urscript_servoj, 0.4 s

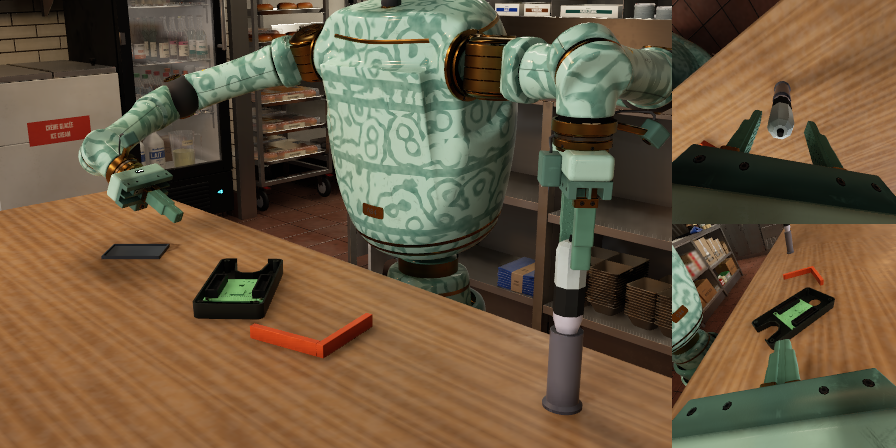R joints 79 47 -83 80 -61 80 -116, 514 -139 868, -23 86 -45, 97 25 0, 0. L joints 106 87 -84 77 131 -122 -13, 419 629 963, 1 -1 -100, 70 71 1, 60. Torso joints 242. Base. Camera 1209 1150 1266, -61 -74 -28, -76 64 -2
servoj([1.3772, 0.8180, -1.4455, 1.3957, -1.0680, 1.3994, -2.0198]) # right
rq_move(255) # right
servoj([1.8501, 1.5156, -1.4745, 1.3417, 2.2810, -2.1282, -0.2233]) # left
rq_move(115) # left
set_torso([0.242])
set_base([0.000, 0.000, 0.0000])

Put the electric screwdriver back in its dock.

servoj([1.3776, 0.8179, -1.4457, 1.3958, -1.0683, 1.3990, -2.0184]) # right
servoj([1.9813, 1.4530, -1.3847, 1.2745, 2.4796, -2.5106, 0.0199]) # left
set_base([0.000, 0.000, -0.0001])
